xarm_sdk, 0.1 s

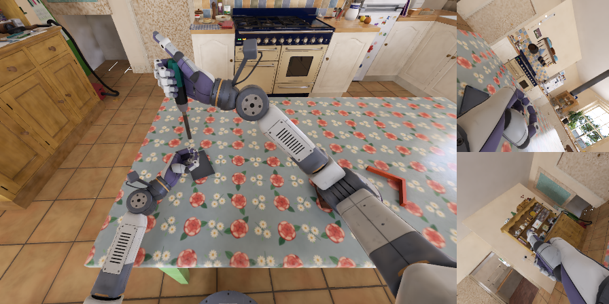R 474 164 1224, -45 88 14, 89 43 15, 0, tips 66 94 80, 22 40 69, 5 38 67, -12 36 64, -27 36 65. L 519 93 939, 22 -96 17, -97 -23 0, 0, tips 18 -41 106, 19 -53 107, 7 -45 63, -10 -43 56, -22 -42 51. Base. Camera 130 0 1372, 68 0 -73, 0 -100 0
right.set_servo_cartesian([474.5, 163.9, 1224.3, 47.4, -78.4, -110.7])
right.set_gripper_position(0)
right.move_thumb(65.8, 94.5, 79.6)
right.move_index(21.7, 40.3, 69.3)
right.move_middle(5.2, 38.4, 66.8)
right.move_ring(-11.6, 35.6, 64.2)
right.move_little(-27.4, 36.1, 65.2)
left.set_servo_cartesian([519.3, 92.7, 939.1, -1.5, -80.3, 104.6])
left.set_gripper_position(0)
left.move_thumb(18.2, -40.7, 105.8)
left.move_index(19.0, -53.2, 107.3)
left.move_middle(6.7, -44.6, 62.8)
left.move_ring(-10.1, -43.0, 55.8)
left.move_little(-21.8, -42.2, 51.0)
base.move(0.0, 0.0, 0.0)

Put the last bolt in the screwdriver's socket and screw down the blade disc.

right.set_servo_cartesian([481.1, 151.8, 1189.1, 50.7, -78.6, -112.7])
right.move_thumb(64.0, 95.4, 79.8)
right.move_index(21.8, 40.9, 65.2)
right.move_middle(5.1, 40.5, 62.7)
right.move_ring(-11.3, 37.5, 61.0)
right.move_little(-27.5, 37.1, 63.1)
left.set_servo_cartesian([519.1, 92.8, 939.2, -1.6, -80.3, 104.5])
left.move_thumb(19.0, -46.2, 103.2)
left.move_index(20.0, -48.1, 103.7)
left.move_middle(6.7, -44.4, 62.9)
left.move_ring(-10.0, -42.7, 55.8)
left.move_little(-21.4, -42.2, 51.2)
